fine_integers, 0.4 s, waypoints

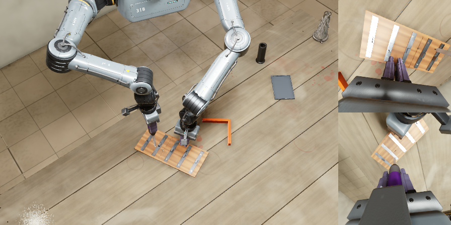R 452 -155 219, 0 1 -100, 99 13 0, 34. L 485 -32 71, -1 -15 -99, -62 -78 13, 11. Base. Camera 1356 -250 1563, -57 11 -81, 28 96 -7
45212,-15526,21872,-20647,-23581,-71,3367,48489,-3195,7126,28283,-9743,576,1098,0,0,0

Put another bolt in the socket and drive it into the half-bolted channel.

46291,-16516,19134,-23937,-20254,-108,0,49661,-2841,4386,30370,-7962,-19,1098,7,-4,0
